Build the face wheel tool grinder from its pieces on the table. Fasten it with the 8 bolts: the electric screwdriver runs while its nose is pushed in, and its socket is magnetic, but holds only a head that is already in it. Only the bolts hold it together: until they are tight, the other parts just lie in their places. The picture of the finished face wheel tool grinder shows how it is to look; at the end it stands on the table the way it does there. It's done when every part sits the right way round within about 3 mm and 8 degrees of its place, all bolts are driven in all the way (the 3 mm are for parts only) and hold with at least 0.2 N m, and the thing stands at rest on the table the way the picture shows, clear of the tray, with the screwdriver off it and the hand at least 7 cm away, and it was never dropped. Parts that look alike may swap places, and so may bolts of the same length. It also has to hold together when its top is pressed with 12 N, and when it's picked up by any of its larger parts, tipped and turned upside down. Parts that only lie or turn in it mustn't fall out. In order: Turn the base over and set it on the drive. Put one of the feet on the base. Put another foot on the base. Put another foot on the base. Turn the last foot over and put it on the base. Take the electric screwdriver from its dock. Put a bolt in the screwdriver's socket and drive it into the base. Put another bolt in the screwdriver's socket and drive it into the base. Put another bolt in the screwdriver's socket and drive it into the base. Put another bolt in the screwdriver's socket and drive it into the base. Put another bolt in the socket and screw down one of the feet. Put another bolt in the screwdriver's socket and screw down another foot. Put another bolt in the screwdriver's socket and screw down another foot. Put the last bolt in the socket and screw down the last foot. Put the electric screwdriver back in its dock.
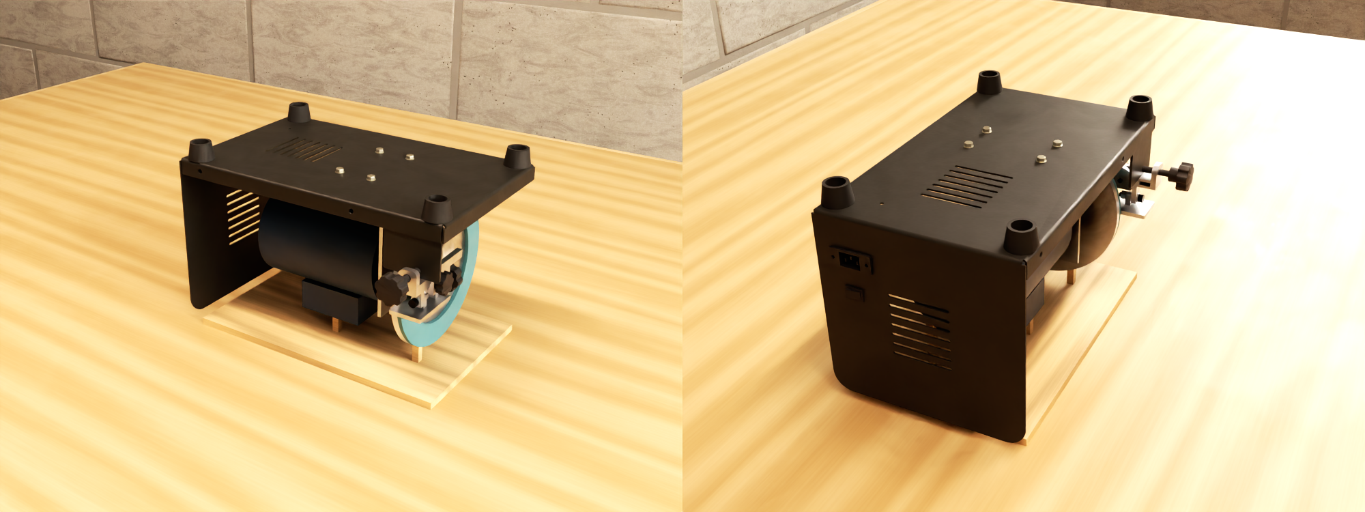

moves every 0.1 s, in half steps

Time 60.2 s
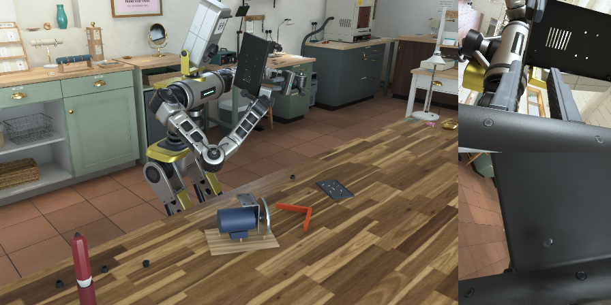C522 R540607695522494597519402490001e485645595 L545603715430493429519402491030e524602795

R499498502 B435496567
R499498497 L501500496 B440497563
R502498489 L505500489500502500500 B445497557
R505498482501504503500 L507500483500504500500 B453498548
R504498476501506503500 L509498477501506498500 B462498539
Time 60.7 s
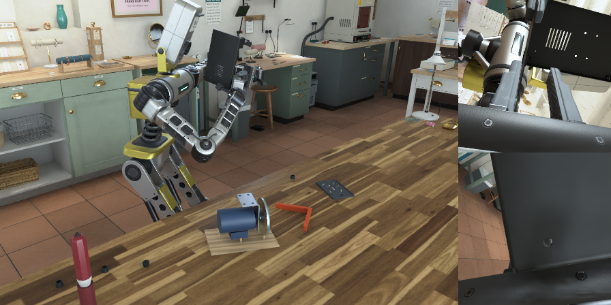C522 R507607725501494600521402494001e475645615 L507603746446493416521402495030e471603820

R509500472501508503500 L512500472500508500500 B472499529
R511500469499508502500 L516500470500510500500 B483500518
R510498468499510502500 L517500468500510500500 B493500507
R513498467501510503500 L520502468500510500500 B499500496
R510498468501510503500 L517502468502510501500 B501500486
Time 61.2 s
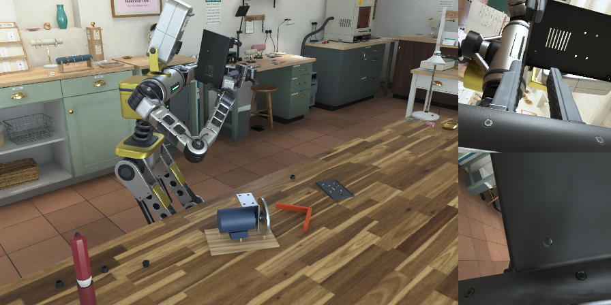C522 R500607724504493600520402493001e468645613 L501603745444493417520402494030e466605821

R508498471499508502500 L513500470500510500500 B500500477
R505498475499508502500 L511498474500508500500 B500500469
R505500475499508502500 L508498474500508500500 B499500461
R503498475499508502500 L508500474500508500500e530498481 B499500454
R501498477499508502500 L507500476500508500500 B499500446
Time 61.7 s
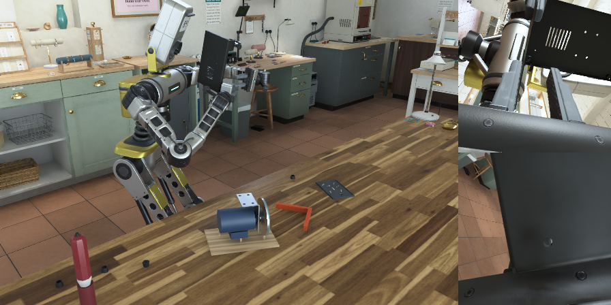C522 R503607706524493597519402489001e452644601 L508603726428493431519402490030e490606807

R500498478499506502500 L504500476500506500500 B500500439
R500500478501506503500 L504502476500506500500 B500500433
R499498480501506503500 L502500479500506500500 B500500429
R497498483499506502500 L500498483500504500500 B499500424
R496498488499504502500 L499498484500504500500 B499500421
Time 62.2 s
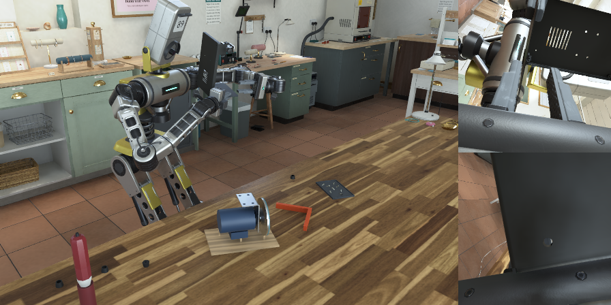C522 R500607678553493585514402483001e421644591 L511603696410493456515402485030e518607779

R495498489501504503500 L499500487500504500500 B500500418
R497498491 L500500490 B500500417
R499498494499502502500 L499500494500502500500 B500500416
R498498499 L497498498 B499500417
B499500419
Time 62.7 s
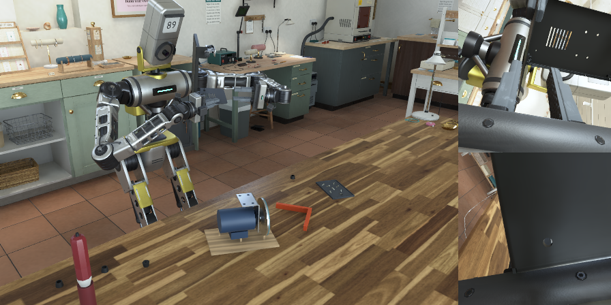C522 R488607651578493563508402480001e385643594 L504603664401493488509402481030e538607740

R502498501 L501500503500498500500 B500500421
R502498504501498503500 L501500506 B500500424
R505500506 L504500508500498500500 B500500429
R507498507502496501500 L505500511500496500500 B499500434
R510498510502496501500 L508500513500494500500 B500500440
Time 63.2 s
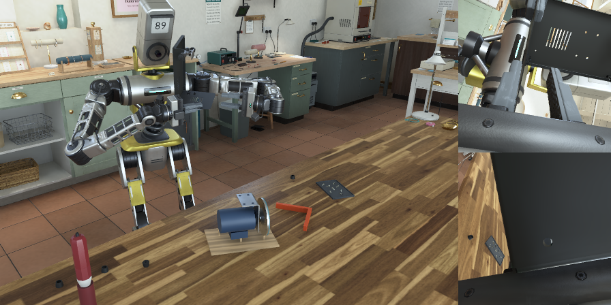C522 R472607634591493541503402479001e358643606 L492603643401493514504402479030e544607707

R512498511502494501500 L510500514500494500500 B500500446
R514500512501494503500 L511500515500494500500 B500500453
R514498512502494501500 L513500516500494500500 B499500461
R516498516502494501500 L516498519500494500500 B500500470
R519498515502492501500 L518500520500494500500 B500500478
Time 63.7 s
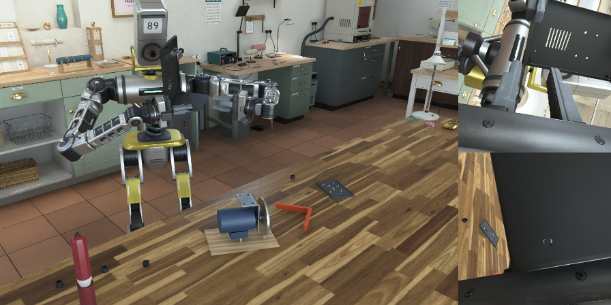C522 R465607628595493530500402478001e349644616 L485603634403493524502402478030e544606693

R520500514501492503500 L518500520500492500500 B500500487
R520498514501492503500 L517500521500492500500
R519498515502492501500 L517500521498492499500
R514498512 L514500515500494500500
R508498506502498501500 L507500507
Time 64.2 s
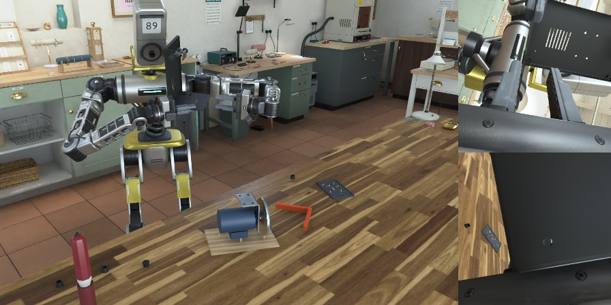C522 R468607631594493535501402478001e353645616 L488603638402493520503402479030e545605699

L502500504
L501500503500500500500
hold
hold
hold
hold
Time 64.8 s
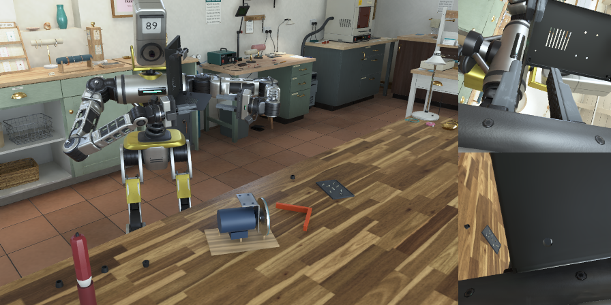C522 R468607631593493535501402478001e354645616 L488603638402493519503402479030e545605699

R500500500500500500500
hold
hold
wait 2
B502500502
R502498504502498501500 L502500504500498500500 B510500509
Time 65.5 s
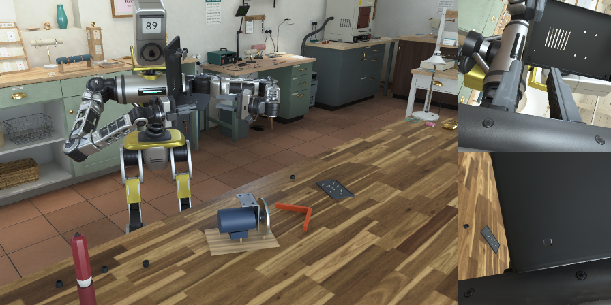C522 R468607631593493535500402479001e354645616 L488603638402493519503402479030e545605699

R509498508502496501500 L509500511500496500500 B521500520
R519500511502492501500 L518502517500492500500 B533501532
R523500516502490504500 L519502522500490500500 B544502542
R521500519502490504500 L517500524500492500500 B553503550
R515498517502492501500 L514500522500492500500 B559503557
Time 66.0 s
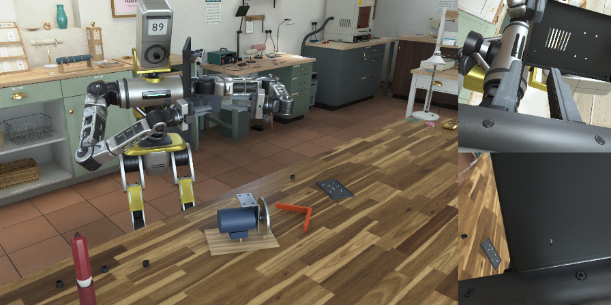C522 R485607624585493552505402480001e376645592 L503603635400493500507402480030e548603706

R510498514502494501500 L508500520500494500500 B564503562
R508498513502494501500 L505500518500494500500 B566504564
R506498509 L503500509 B566504564
L504500505 B564504562
R499498502 L500500500 B560503558
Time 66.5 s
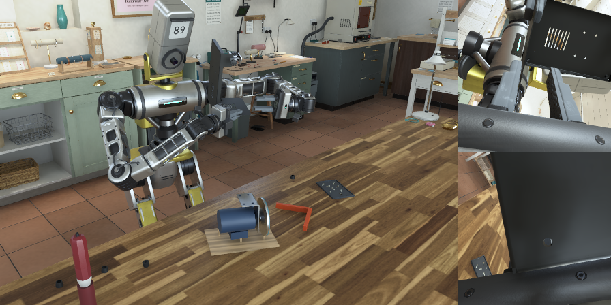C522 R514607613567493574510402481001e416646555 L528603629404493473512402482030e551602709

R497498493501502503500 L499500494500502500500 B553503551
R496498488501504503500 L498500489500504500500 B545502544
R493496485499506502500 L496500485500506500500 B535501534
R492498483499508502500 L496498478500508500500 B524500524
R491498477502510501500 L495498472500510500500 B512500512
